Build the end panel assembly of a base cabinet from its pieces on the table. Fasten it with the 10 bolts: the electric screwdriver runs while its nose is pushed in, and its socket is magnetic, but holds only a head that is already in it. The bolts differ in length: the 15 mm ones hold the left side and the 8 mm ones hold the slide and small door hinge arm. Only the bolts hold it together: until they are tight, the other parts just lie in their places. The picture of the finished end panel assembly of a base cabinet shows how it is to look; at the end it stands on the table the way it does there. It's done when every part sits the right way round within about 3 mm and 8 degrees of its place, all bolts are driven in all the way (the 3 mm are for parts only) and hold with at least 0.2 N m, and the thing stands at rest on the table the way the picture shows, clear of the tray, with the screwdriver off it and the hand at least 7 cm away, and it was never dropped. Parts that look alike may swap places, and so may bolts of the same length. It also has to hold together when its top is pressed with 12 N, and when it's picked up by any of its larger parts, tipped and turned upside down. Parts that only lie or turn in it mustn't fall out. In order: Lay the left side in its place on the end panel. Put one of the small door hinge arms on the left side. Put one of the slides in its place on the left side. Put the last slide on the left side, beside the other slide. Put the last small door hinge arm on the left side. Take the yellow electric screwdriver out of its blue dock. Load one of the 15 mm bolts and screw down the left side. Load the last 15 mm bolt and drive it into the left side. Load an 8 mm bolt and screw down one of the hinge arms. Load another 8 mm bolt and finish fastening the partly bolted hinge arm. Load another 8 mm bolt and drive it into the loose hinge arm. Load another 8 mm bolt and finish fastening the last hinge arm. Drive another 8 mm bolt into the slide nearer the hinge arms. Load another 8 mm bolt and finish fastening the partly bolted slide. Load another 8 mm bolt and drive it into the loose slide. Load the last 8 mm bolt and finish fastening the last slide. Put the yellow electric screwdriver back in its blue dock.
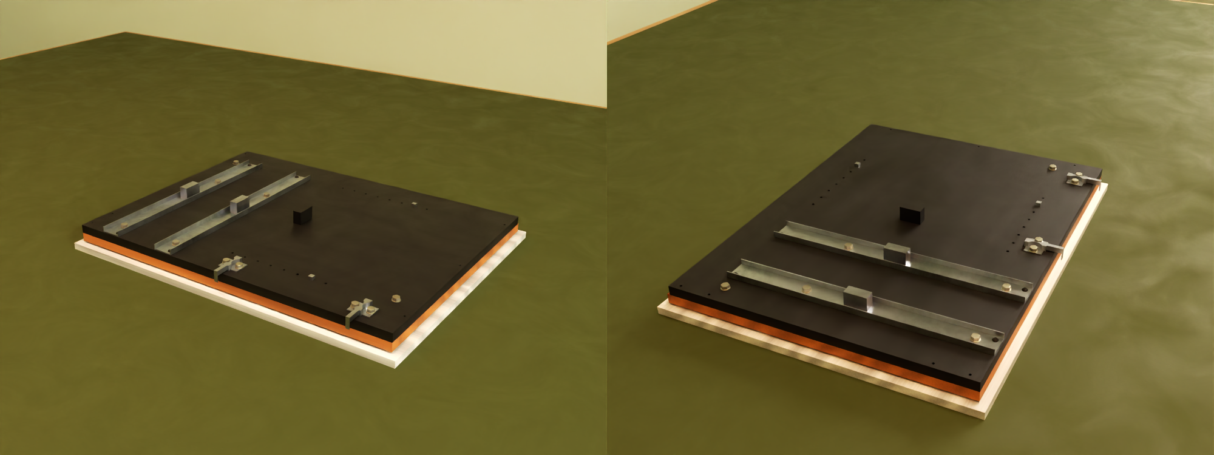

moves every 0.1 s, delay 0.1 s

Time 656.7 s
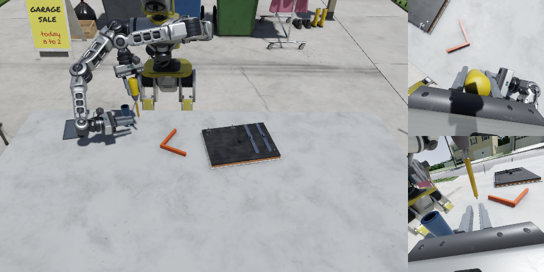C541 R418720526590516541541502409014e356685569 L429684525520593469416500446037e487628562

R479493498519504516500 L544498496500462500500
R480493500525506522500 L547499497500459500500
R481494500528508524500e487477501 L546499499500459499500
R480494499529510525500 L544499499500460499500
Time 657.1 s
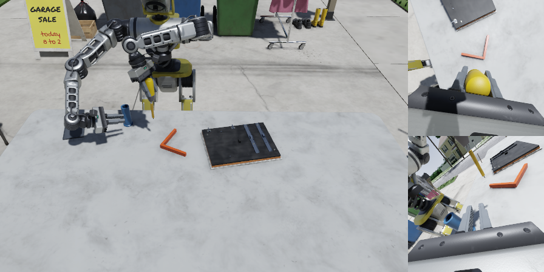C541 R409717524587527541529540413014e352679569 L449684523534593485460500408037e495627561

R479494500529512525500 L542500500500461500500e523498500
R480495501528513525500 L541500501500462500500
R481496501526513524500 L539499500500462500500e521493504
R481496501525513523500 L538499498500462500500
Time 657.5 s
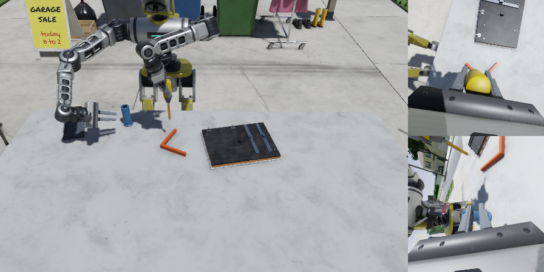C541 R400715524581542541491578437014e348670570 L467684523536593507518501402037e505627561

R480496501525515523500 L538498497500462500500
R479496500525517525500 L538499498500462499500
R479498499524519525500 L538500497500462499500
R479499500523520525500 L537501495500462500500e525503505
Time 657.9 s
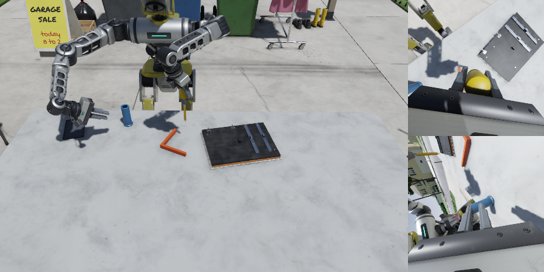C541 R390713524572557540445582482014e344660571 L487684522524593528575500434037e518628563

R479499501523521525500 L538501495500462500500
R479498501522522524500 L537500496499462499500
R479498500521523524500 L537501497499462499500
R479499500520524524500 L536501496500462500500
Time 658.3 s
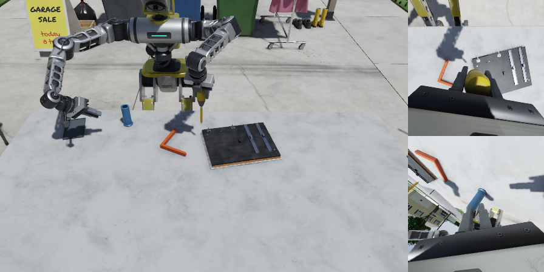C541 R382713524563567539422559523014e343655572 L501685521508593537598500480037e527629565

R480500500518524524500 L537503494500462500500
R481500501516524522500e496493504 L537505494500462500500
R482501501514523520500 L537505493500462500500
R482501501513522519500 L537504491500461500500
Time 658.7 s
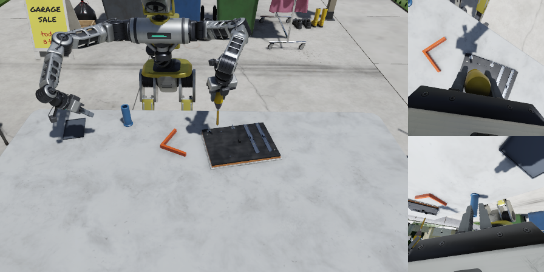C541 R373713524551577537425520563014e342650573 L518687519485593535592500538037e539633570

R488501501509516514500e497497502 L537504490500462500500
R494501501504508507500 L538505491500462499500
L540506491500460499500
R499500500 L542507491500459500500e522514516
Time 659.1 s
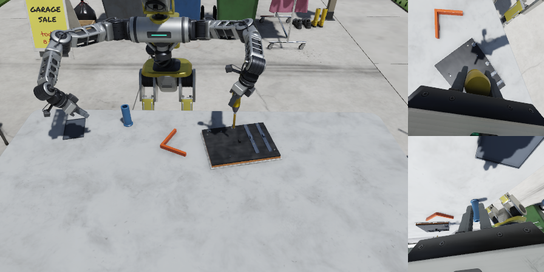C541 R368713525545582536437500578014e341649574 L534689515469593521555500583037e548636575

R500499500500500500500 L542507491500460500500
L541507492500461499500
L540506491499461499500
L541506490499462500500e512512512
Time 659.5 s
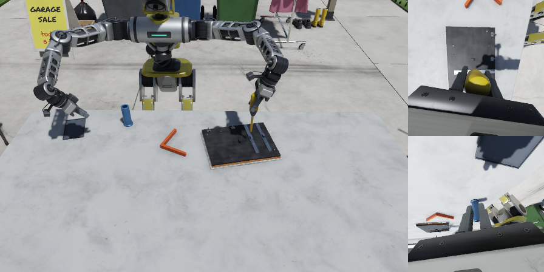C541 R368713525545582536437500578014e341649574 L553693511463593499497500600037e556641581

L539506491500465500500
L533507492500469500500
L522508495500479500500
L512511498500489500500
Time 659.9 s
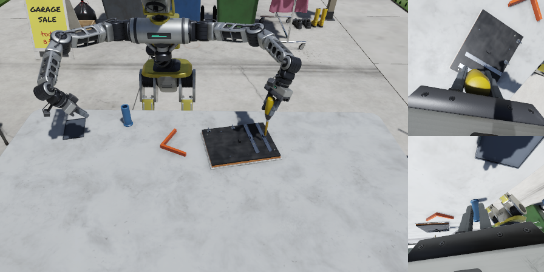C541 R368713525545582536437500578014e341650574 L568696508468593480449500586037e560645585

L504509499
L500505500500499499500
hold
L500498500500500500500
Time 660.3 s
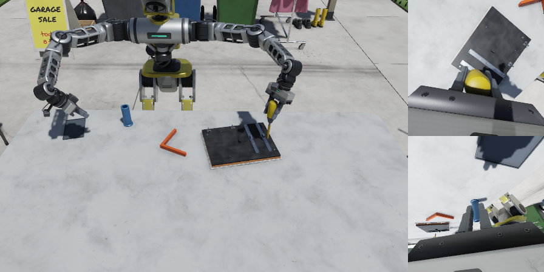C541 R368713525545582536437500578014e341650574 L570700507470593479443500582037e561646586

hold
hold
hold
hold
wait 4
